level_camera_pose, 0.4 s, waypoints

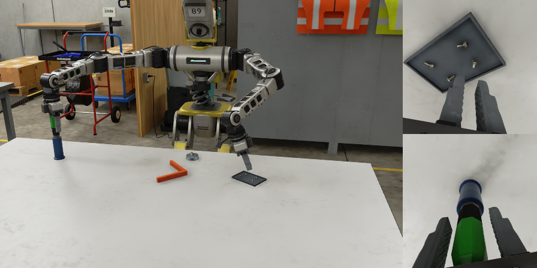R -641 553 1681, 0 100 1, 64 1 -77, 47. L 181 651 1473, 34 94 -2, 4 0 100, 15. Base. Camera 697, 0 33 94, 100 1 0
R340638670500600501564501423047 L545663618534594498504500600015 B500500500

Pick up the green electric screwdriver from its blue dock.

R340639670499600500563501423047 L545663618534594498504501600015
